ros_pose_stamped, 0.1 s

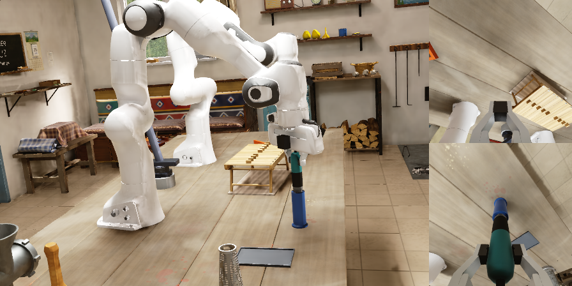R 580 -399 202, 1 2 -100, 71 -70 0, 31. L 494 352 270, 0 0 -100, 50 -86 0, 0. Camera 720 -1784 579, -26 94 -22, 97 24 -9
right_pose: {position: {x: 0.5799, y: -0.3994, z: 0.2017}, orientation: {x: -0.923, y: -0.385, z: -0.010, w: 0.007}}
right_gripper: {position: 0.0309}
left_pose: {position: {x: 0.4943, y: 0.3518, z: 0.2701}, orientation: {x: -0.965, y: -0.260, z: 0.000, w: 0.000}}
left_gripper: {position: 0.0000}

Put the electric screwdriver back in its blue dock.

right_pose: {position: {x: 0.5800, y: -0.3999, z: 0.1998}, orientation: {x: -0.923, y: -0.384, z: -0.010, w: 0.005}}
right_gripper: {position: 0.0001}
left_pose: {position: {x: 0.4943, y: 0.3517, z: 0.2701}, orientation: {x: -0.965, y: -0.260, z: 0.000, w: 0.000}}
left_gripper: {position: 0.0005}
